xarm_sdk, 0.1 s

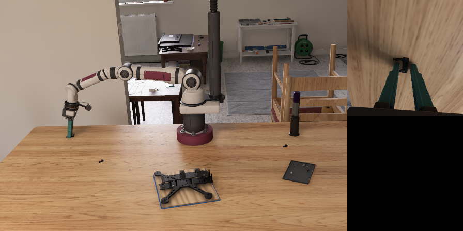R -33 -620 14, 3 -21 -98, 99 11 0, 22. Camera 1703 94 830, -92 -10 -38, -9 99 -6
arm.set_servo_cartesian([-33.0, -620.0, 14.3, 179.8, 12.2, 96.4])
arm.set_gripper_position(234)

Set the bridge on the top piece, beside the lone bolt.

arm.set_servo_cartesian([-32.9, -619.9, 12.7, 180.0, 12.3, 96.4])
arm.set_gripper_position(202)
